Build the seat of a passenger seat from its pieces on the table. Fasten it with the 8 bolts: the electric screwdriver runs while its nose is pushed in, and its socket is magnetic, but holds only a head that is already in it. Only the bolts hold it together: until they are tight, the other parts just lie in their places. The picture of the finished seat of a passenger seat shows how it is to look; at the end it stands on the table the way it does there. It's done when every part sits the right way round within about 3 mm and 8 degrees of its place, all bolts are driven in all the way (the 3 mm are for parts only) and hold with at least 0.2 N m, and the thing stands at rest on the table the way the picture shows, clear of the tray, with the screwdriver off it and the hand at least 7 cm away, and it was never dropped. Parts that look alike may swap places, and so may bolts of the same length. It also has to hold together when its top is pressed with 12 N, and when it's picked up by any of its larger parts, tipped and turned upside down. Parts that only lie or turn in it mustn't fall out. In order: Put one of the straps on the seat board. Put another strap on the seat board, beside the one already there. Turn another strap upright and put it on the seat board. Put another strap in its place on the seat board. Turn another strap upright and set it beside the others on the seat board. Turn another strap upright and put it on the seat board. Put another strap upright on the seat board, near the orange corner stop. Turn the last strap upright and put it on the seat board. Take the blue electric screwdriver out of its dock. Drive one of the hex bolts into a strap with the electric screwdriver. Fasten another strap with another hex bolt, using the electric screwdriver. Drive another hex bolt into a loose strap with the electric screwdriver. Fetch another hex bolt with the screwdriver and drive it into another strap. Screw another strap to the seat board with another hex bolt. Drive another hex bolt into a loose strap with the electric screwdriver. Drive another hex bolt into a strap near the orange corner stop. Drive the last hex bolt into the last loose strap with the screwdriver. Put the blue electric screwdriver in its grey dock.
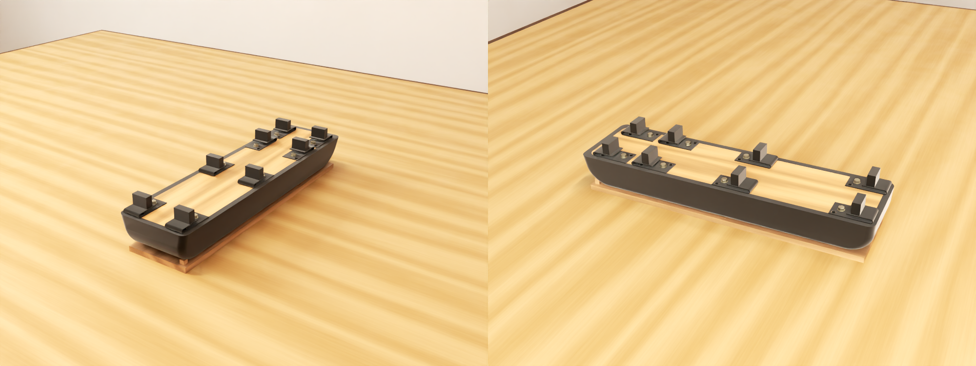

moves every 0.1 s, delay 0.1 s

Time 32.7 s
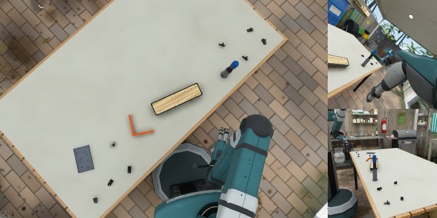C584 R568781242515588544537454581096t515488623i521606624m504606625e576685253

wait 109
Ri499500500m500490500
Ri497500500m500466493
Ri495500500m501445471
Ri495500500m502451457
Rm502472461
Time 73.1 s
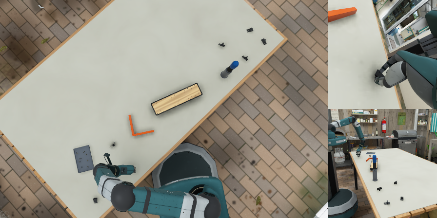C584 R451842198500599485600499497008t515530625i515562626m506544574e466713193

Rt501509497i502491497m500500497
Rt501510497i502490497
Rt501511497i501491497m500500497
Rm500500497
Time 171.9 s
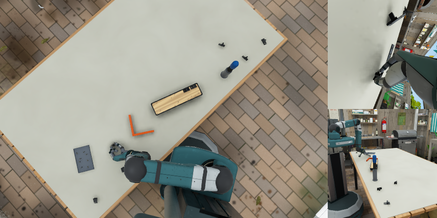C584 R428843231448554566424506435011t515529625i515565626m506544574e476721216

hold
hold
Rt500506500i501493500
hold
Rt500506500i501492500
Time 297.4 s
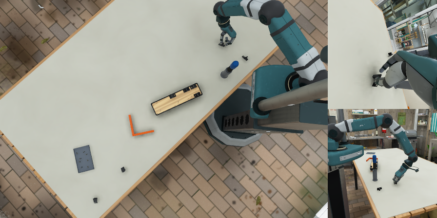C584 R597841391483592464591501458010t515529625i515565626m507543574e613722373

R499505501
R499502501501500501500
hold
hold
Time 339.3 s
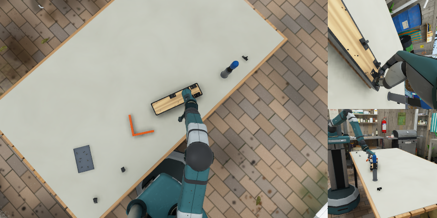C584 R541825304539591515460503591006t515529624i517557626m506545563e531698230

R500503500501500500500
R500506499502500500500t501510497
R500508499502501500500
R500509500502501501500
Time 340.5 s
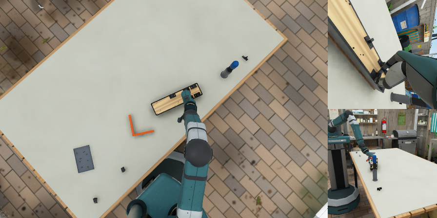C584 R541832304539590518461499592007t515529624i517556626m506545563e531703233

Ri501491497
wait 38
Rt502507499i501494498
Rt500502500i500499500
R500501500t500498500i500502500
R500500500t500497500i500504500
R500499500t500500499i500500499
R500498500t501498500i500502500
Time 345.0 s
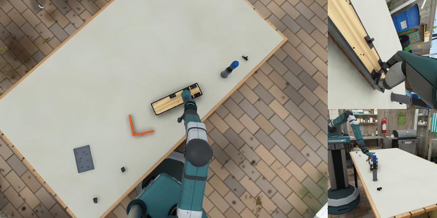C584 R541832304539590517461499592011t515526624i516559625m506545563e531703233

R500496500t500495500i499509500m500499504
R499492499i499510500
R498489499t500498500i499508500m500500506
R497487499500499500500t500501500m500500506
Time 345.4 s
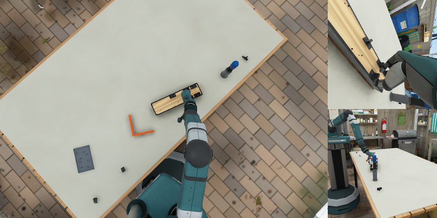C584 R541829304539590518461499592018t515522624i515567625m506544566e531701232

R496487498m500500506
R497489499m500500505
R498493499m500500502
R500497500m500500502
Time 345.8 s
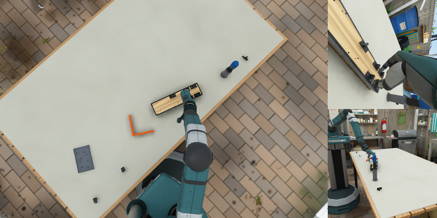C584 R539824304539590518460499592018t515524624i515569625m507544573e530697230

hold
hold
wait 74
R499499500500501501500
R499498500499502502500
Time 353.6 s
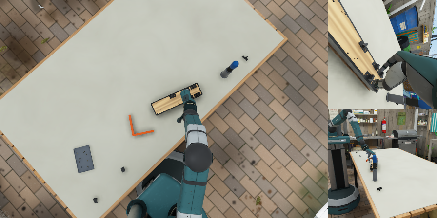C584 R539824304539590518460499592017t515524624i515569625m507544574e530696229

R499496501497504504500t500502500i500497500
R499494503495507507500t501506499i501493499m500500498
R498493503493509509500t501509499i501491498m500500497
R498492503492511510500t500499500i500501500m500500501
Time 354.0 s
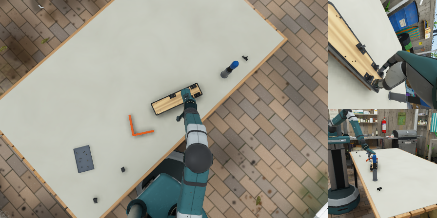C584 R539822304534593512466501594014t515525624i515566625m507544574e530695229

R498491504492512510500t499498501
R498491505491513510500t499497501
R498492504491513510500
R498492504492513509500
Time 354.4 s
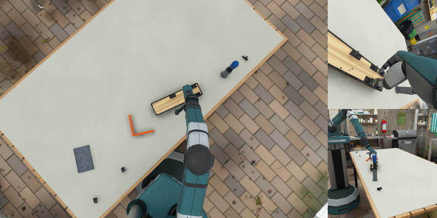C584 R537819305520598495482509598013t515526624i515567625m507543575e530694228

R498493504492513508500i500499500
R498494504491514508500t500501500i499500500
R498494504491514508500t500504500i500498500m500500499
R498493504491514507500t501508499i501494499m500500497
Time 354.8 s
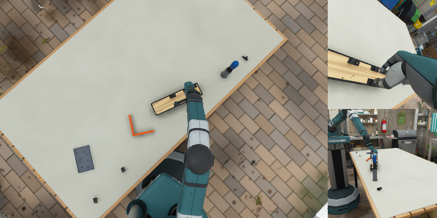C584 R536816306505598480500520598013t515527624i515567625m507544575e530695228

R498493504491514506500t501509498i501492498
R499494504492515506500t500499500i499500500m500500501
R499494504492515505500i499503501
R498494504491514505500
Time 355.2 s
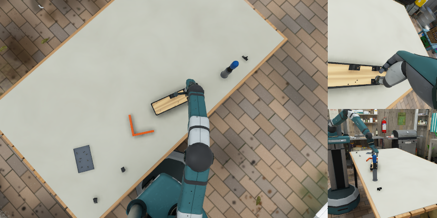C584 R534813307490594468519534592003t516534623i516561624m507543572e531697230

R497494504491515504500
R498494504491515504500t500499500
R498495503491515503500
R498495503491515503500
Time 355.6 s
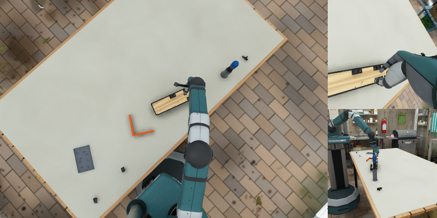C584 R533810309476588459535547581009t515529624i515565625m507544574e531702232

R498496503490515502500
R498495503490515502500
R498496503491514501500
R498496502492513501500
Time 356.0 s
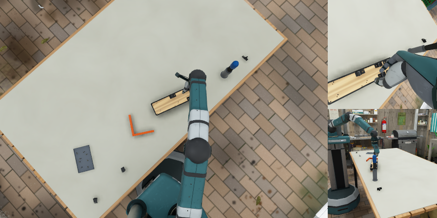C584 R531808310462581454550559563010t515529624i515565625m507544574e531708235

R499497501494510500500
R499498501496506500500
R500499501498503500500
R500500500
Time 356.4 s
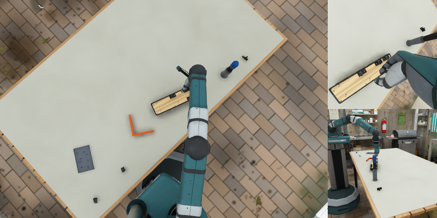C584 R531807311455576453558565549010t515529624i515565625m507544574e531713237

hold
hold
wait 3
B503500500
B509500500
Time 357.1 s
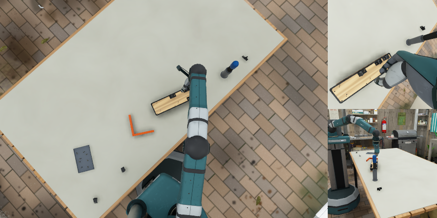C584 R530807311455576453559565548010t515529624i515565625m507544574e531714237

B516500500
B523500500
B529500500
B536500500
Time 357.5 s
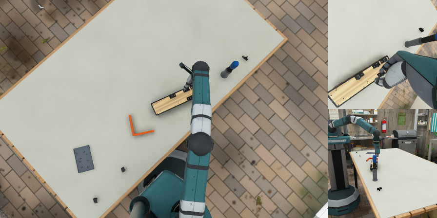C584 R535807315455576453559565549010t515529624i515565625m507544574e536714241

B542500500
B548500499
R501500500 B552500499
B557500500
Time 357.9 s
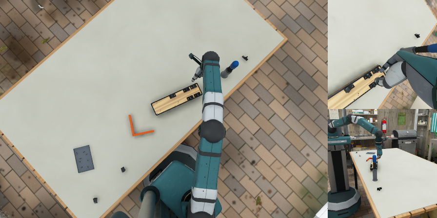C584 R547807327455576453559565548010t515529624i515565625m507544574e548714253

R500500500 B561500500
B565500500
B568500499
B571500500
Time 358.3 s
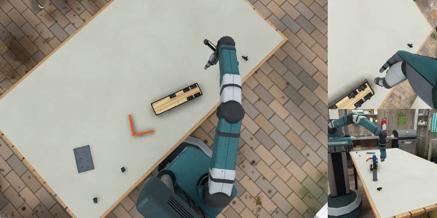C584 R566807346455576453559565548010t515529624i515565625m507544574e567713272

B572500500
B573500500
B573500499
R501500500 B573500499
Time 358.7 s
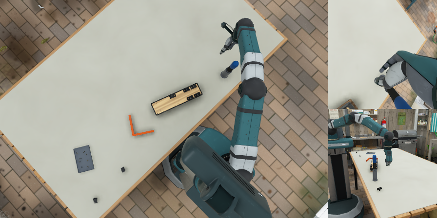C584 R588807367455576453559565548010t515529624i515565625m507544574e589713293

R501500500 B572500500
B571500500
R499499500 B568500500
B565500499
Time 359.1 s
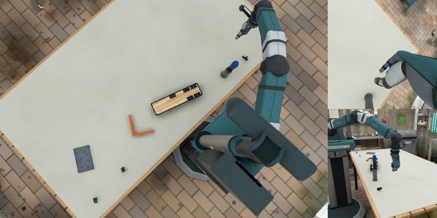C584 R611807389455576453559565548010t515529624i515565625m507544574e611714315

B561500499
R500500499 B557500500
B553500500
B548500500
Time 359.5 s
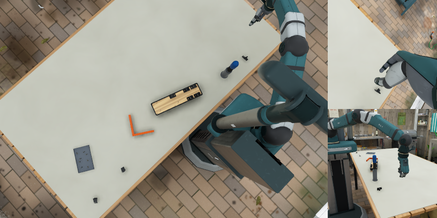C584 R630807408454576453559565548010t515529624i515565625m507544574e630714334

B542500500
B536500500
B529500500
B523500500
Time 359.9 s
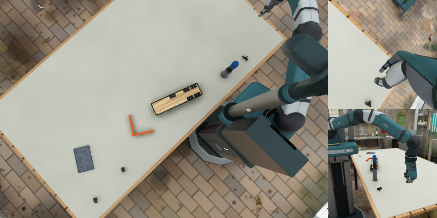C584 R643807421454576453559565548010t515529624i515565625m507544574e644714347

B516500500
B509500500
hold
hold
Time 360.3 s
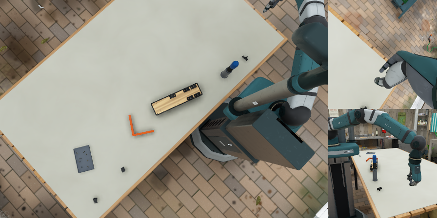C584 R649807426454576453559565548010t515529624i515565625m507544574e649714352

hold
hold
hold
hold
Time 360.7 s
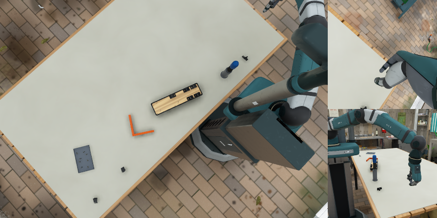C584 R649807426454576453559565548010t515529624i515565625m507544574e649714352

hold
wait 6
R500500499499501500500
R499501496498503500500
R498502492497506500500
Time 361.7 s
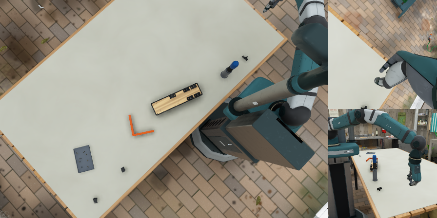C584 R648807426454575453559565547010t515529624i515565625m507544574e649714352

R497502486495509500500
R496503481492512499500
R495504479490514499500
R495505478489515498500
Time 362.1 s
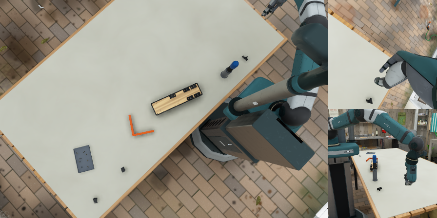C584 R647808419448572454566568531010t515529624i515565625m507544574e649712352

R494505477489515497500
R494505476489515497500
R494507476489515496500
R494509476489514495500
